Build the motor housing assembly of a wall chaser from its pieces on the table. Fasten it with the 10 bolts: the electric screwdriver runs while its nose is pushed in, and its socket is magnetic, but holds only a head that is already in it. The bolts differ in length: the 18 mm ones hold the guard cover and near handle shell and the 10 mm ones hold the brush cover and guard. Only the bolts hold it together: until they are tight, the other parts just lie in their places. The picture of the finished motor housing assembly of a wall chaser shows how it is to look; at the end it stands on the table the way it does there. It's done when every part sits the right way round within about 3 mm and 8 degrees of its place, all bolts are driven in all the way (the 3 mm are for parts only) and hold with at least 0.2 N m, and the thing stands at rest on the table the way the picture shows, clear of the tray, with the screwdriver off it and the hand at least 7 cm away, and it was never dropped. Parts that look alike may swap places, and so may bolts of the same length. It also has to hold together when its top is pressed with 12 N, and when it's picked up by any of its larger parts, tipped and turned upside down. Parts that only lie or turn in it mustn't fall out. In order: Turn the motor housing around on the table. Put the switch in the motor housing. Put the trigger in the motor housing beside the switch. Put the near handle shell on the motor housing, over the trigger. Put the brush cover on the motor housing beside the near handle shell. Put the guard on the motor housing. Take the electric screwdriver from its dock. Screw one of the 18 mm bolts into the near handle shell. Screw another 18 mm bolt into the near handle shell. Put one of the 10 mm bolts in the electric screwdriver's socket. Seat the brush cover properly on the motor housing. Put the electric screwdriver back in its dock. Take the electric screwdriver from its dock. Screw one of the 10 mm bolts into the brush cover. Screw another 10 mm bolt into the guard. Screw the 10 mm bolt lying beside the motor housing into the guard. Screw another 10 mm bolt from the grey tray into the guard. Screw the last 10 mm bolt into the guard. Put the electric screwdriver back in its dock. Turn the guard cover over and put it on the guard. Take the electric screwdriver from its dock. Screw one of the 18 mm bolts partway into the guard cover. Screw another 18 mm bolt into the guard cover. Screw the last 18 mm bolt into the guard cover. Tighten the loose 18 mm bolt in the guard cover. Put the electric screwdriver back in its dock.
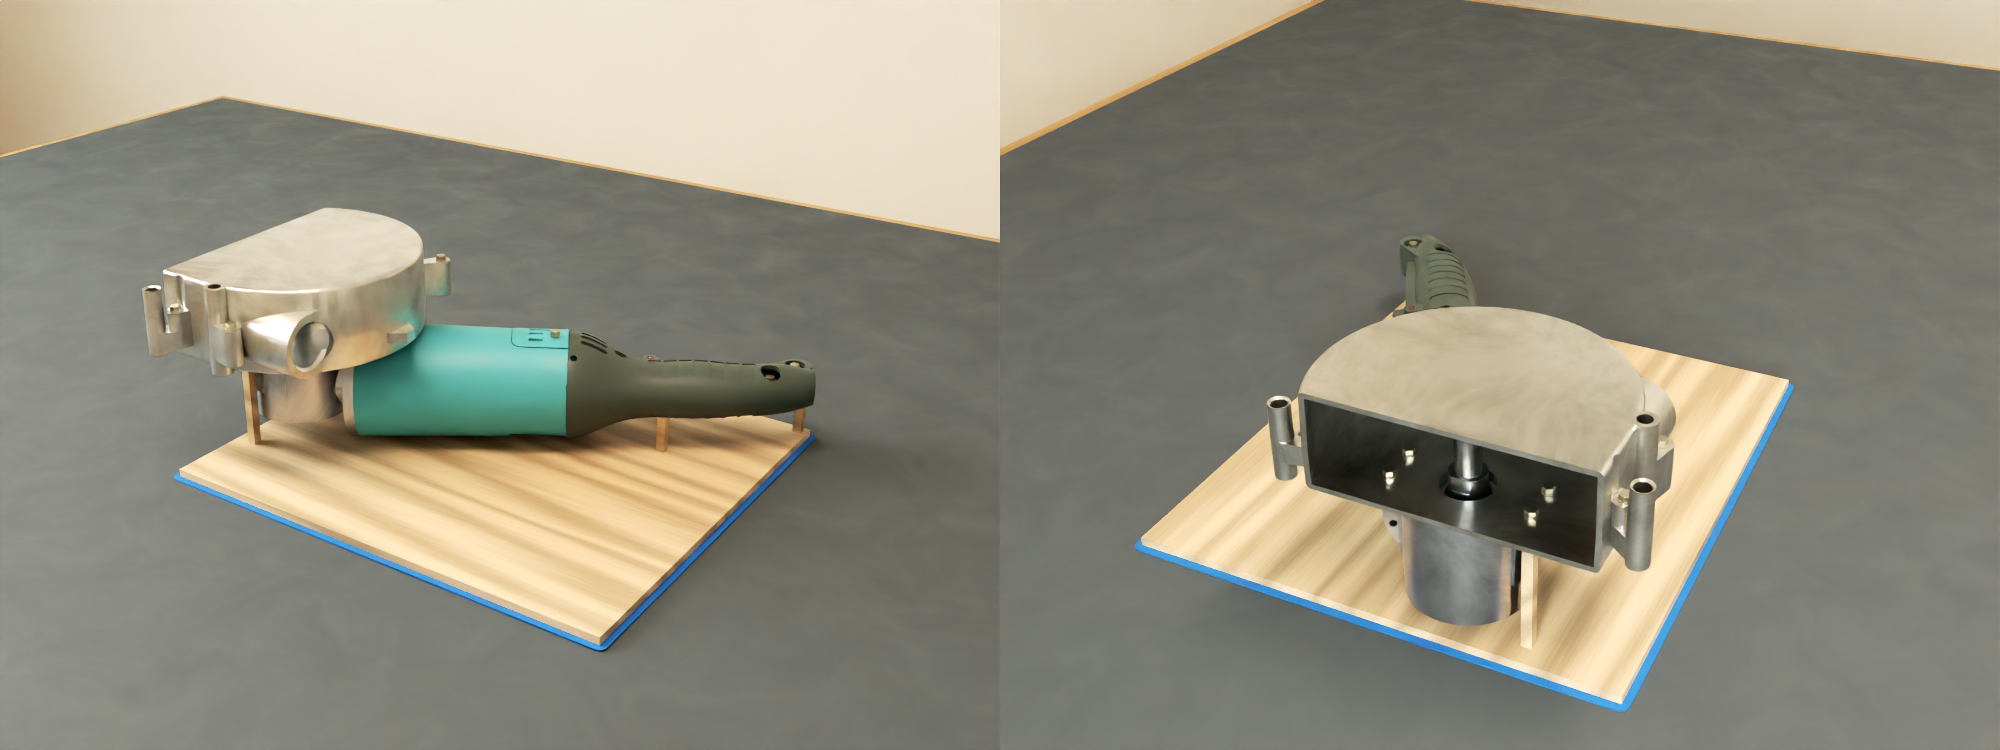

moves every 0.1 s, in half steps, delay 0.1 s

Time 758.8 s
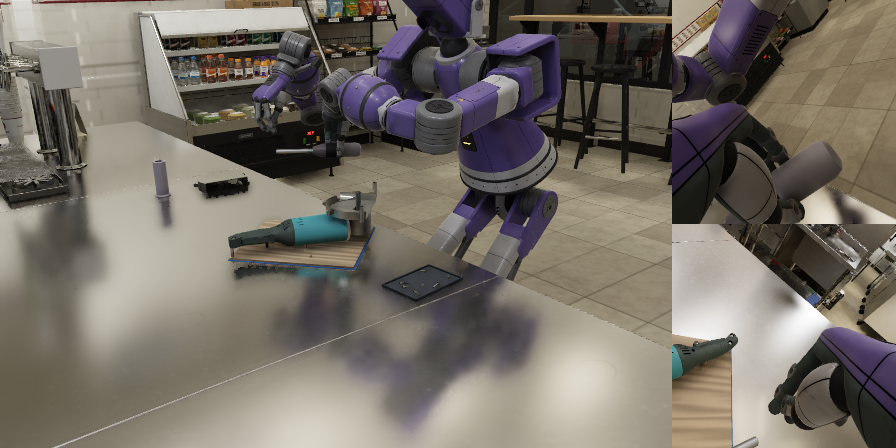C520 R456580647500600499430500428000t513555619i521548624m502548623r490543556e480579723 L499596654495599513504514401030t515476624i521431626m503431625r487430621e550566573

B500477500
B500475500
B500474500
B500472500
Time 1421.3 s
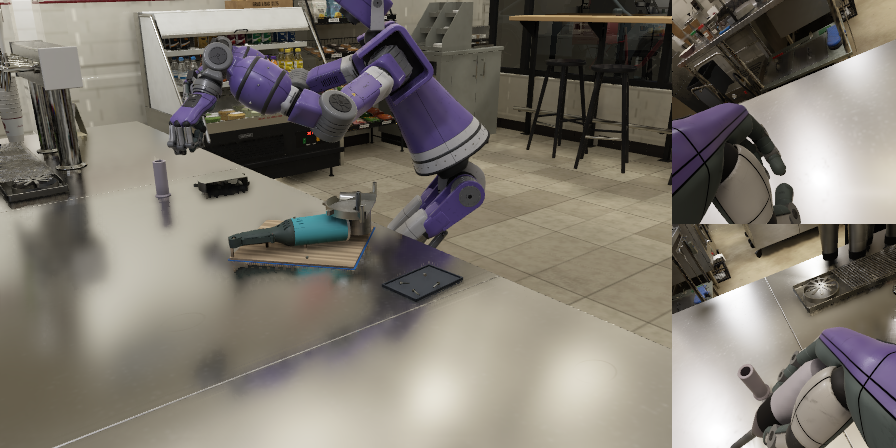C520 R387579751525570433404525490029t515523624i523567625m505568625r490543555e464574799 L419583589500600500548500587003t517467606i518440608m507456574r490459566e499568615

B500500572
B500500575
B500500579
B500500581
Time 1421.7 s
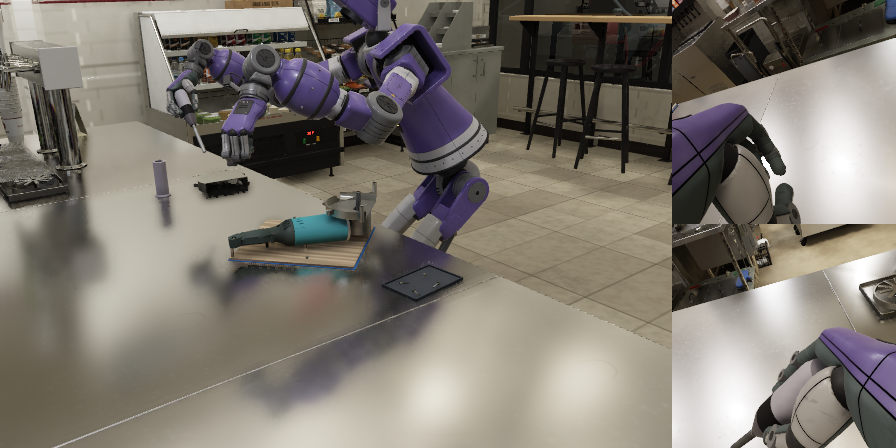C520 R386579714539570441408525469029t515523624i523567625m505568625r490543555e451574777 L453583563500600500528500596003t517467606i518440608m507456574r490459566e526568606

B500500580
B500500580
B500500578
B500500575
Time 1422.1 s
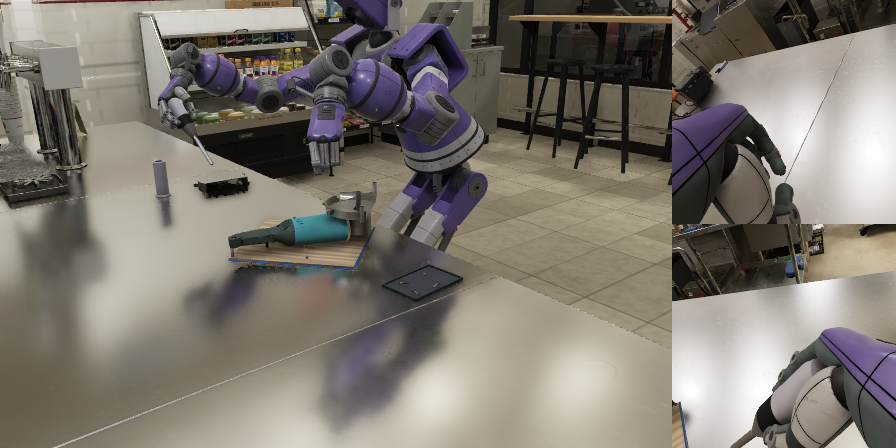C520 R395579673553570452419525447029t515523624i523567625m505568625r490543555e442574750 L497583543499600500504500600003t517467606i518440608m507456574r490459566e557568603

B500500571
B500500567
B500500561
B500500553
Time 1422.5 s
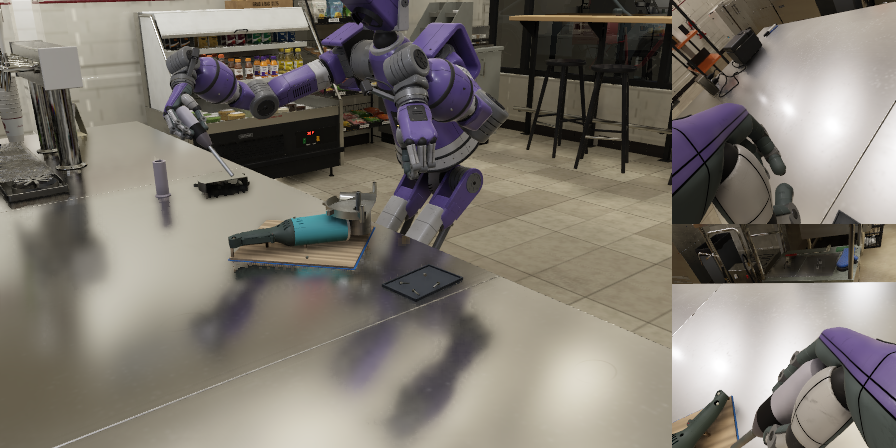C520 R411579640562570465432525431029t514523624i523567625m505568625r490543555e440574725 L539583535499600500482500598003t517467606i518440608m507456574r490459566e585568606

B500500547
B500500539
B500500529
B500500520
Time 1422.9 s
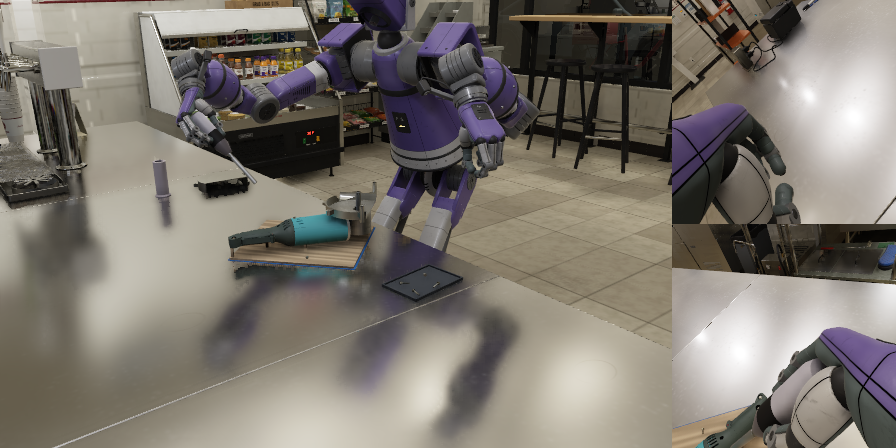C520 R427579619567570475444525421029t514523624i523567625m505568625r490543555e443574707 L569583535499600500467500594003t517467606i518440608m507456574r490459566e604568613

B500500512
hold
hold
hold
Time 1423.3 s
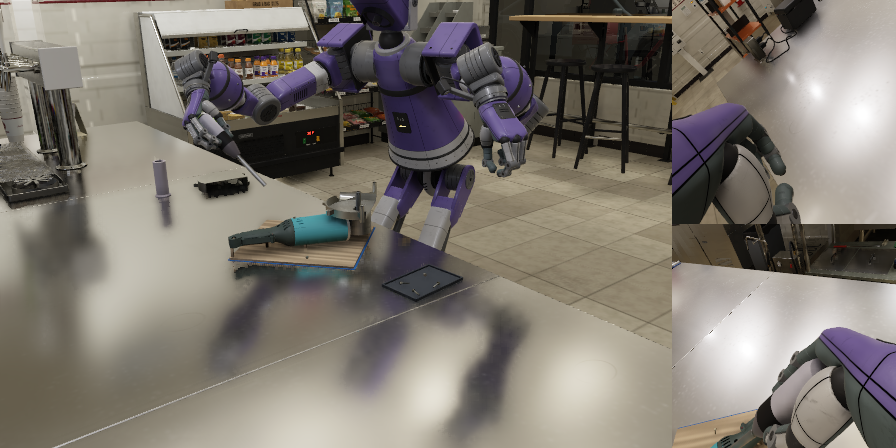C520 R430579615567570477446525420029t514523624i523567625m505568625r490543555e443574705 L575583536499600500464500593003t517467606i518440608m507456574r490459566e607568614

hold
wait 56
L498502501t500501500i499498499
L492514507499492503500
L480532516496484506500i500499500
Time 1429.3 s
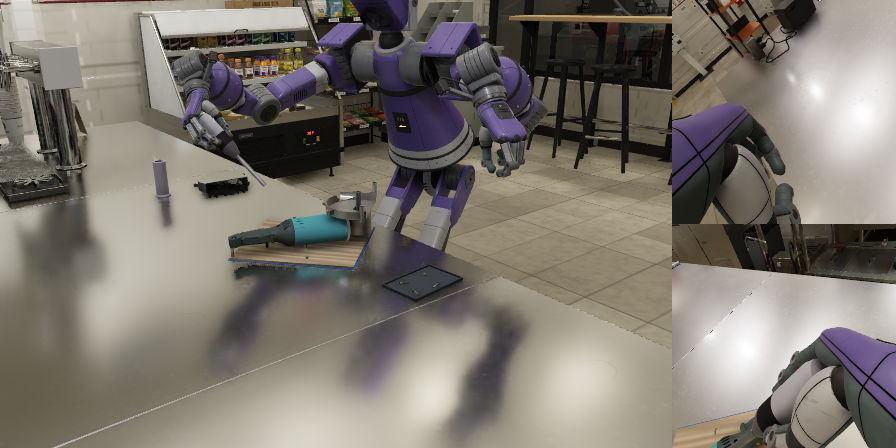C520 R430579615567570477446525420029t514523624i523567625m505568625r490543555e443574705 L575584536499600500463500593004t517467606i518439608m507456574r490459566e607568614

L467552525495474508500
L457564533493466509500
L453574534491462512500
L452584537491460512500
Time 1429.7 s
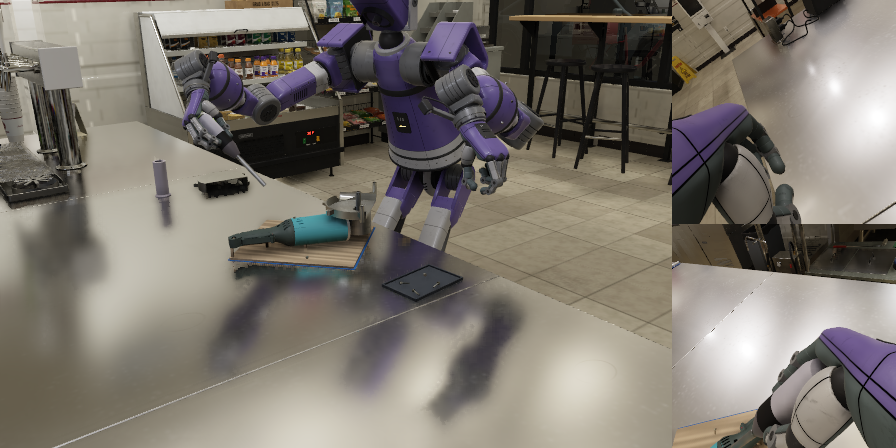C520 R430579615567570477446525420029t514523624i523567625m505568625r490543555e443574705 L565598543492599493441501581005t517467606i518438608m507456574r490459566e604578617

L454586536491460512500
L452590537491460512500
L453586534491460512500e458550520
L453582534491460512500
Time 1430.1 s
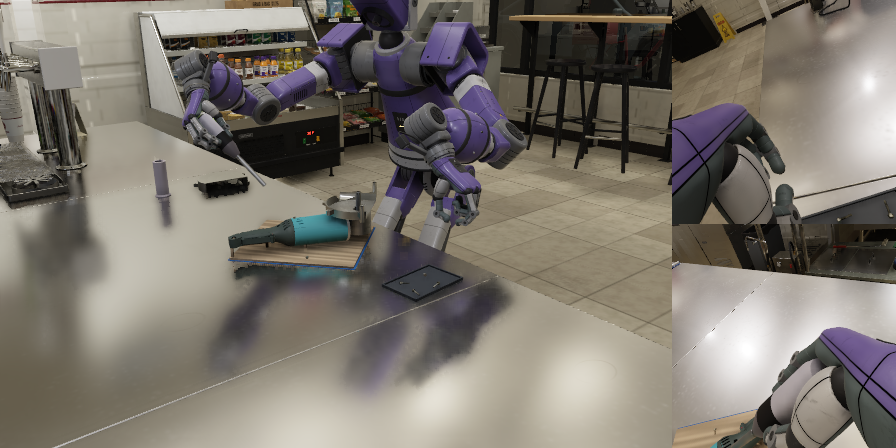C520 R430579615567570477446525420029t514523624i523567625m505568625r490543555e443574705 L556615549488598485422500563005t517467606i518438608m507456574r490459566e598588620

L457578533491462512500
L459576532491464512500
L471562526493472509500
L483546517496482506500
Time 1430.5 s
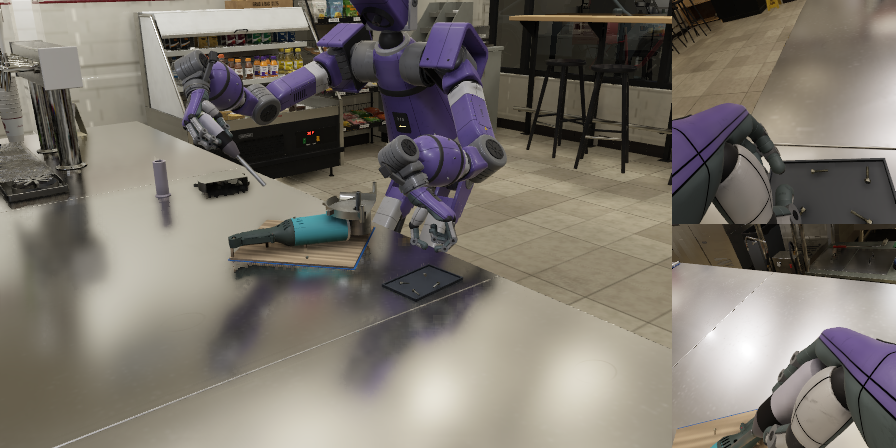C520 R430579615567570477446525420029t514523624i523567625m505568625r490543555e443574705 L546633556485595474407495537005t517467606i518438608m507456574r490459566e586600626

L493526509
L499508503500498500500
L500500500
Rt504530490
hold
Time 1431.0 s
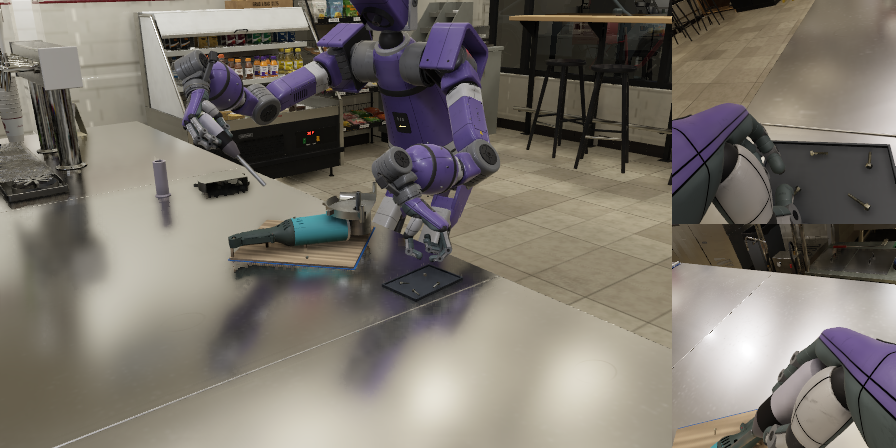C520 R430579615567570477446525420029t514523624i523567625m505568625r490543555e443574705 L545636557485595473406495533005t517467606i518438608m507456574r490459566e584601628

hold
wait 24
L499510498
L498526494
L498534494
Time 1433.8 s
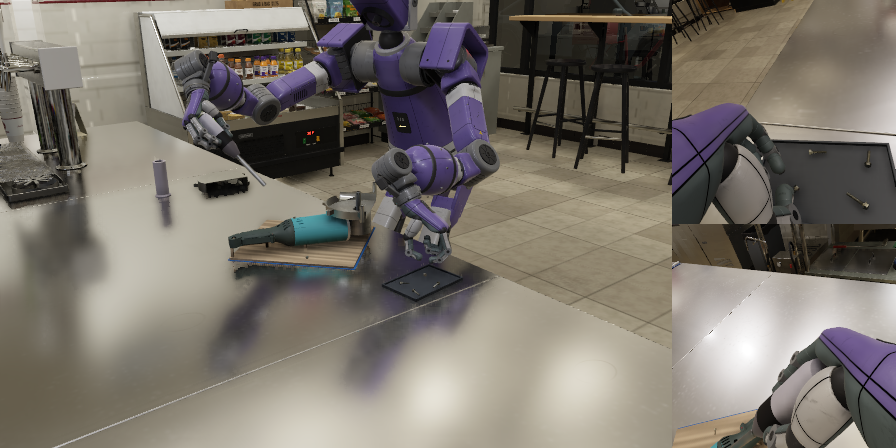C520 R430579615567570477446525420029t514523624i523567625m505568625r490543555e443574705 L545639556485595473406495533005t517467606i518438608m507456574r490459566e583601628

L499532498
L501522504
L501512504
L503506501
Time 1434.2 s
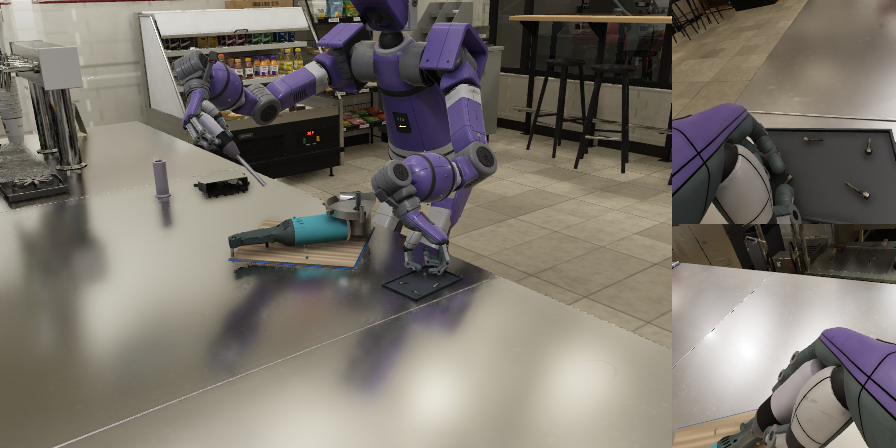C520 R430579615567570477446525420029t514523624i523567625m505568625r490543555e443574705 L545644556485595473406495533005t517467606i518438608m507456574r490459566e583603629

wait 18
L500502500
hold
L498502501
L498504501
hold
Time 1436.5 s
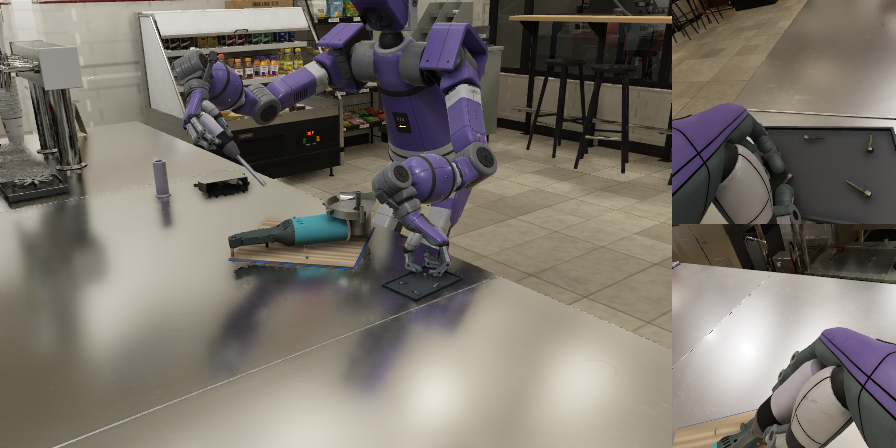C520 R430579615567570477446525420029t514523624i523567625m505568625r490543555e443574705 L545644556485595473406495533005t517467606i518439607m507456574r490459566e583603629

L500504500
Rt505530490
Li499499501
hold
Le486514514
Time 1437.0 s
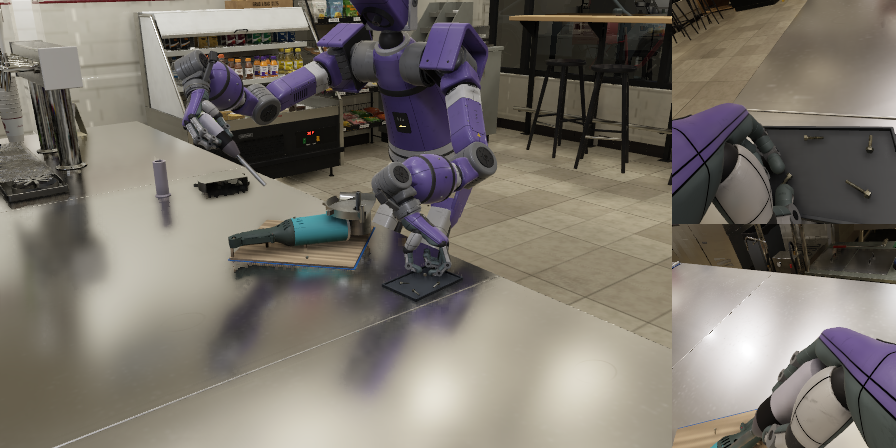C520 R430579615567570477446525420029t515523624i523567625m505567625r490543555e443574705 L545644556485595473406495533005t517467606i518439607m507456574r490459566e583603629

hold
hold
Rt503530490 Lt500497500i500503501
Lt500495500i500504500
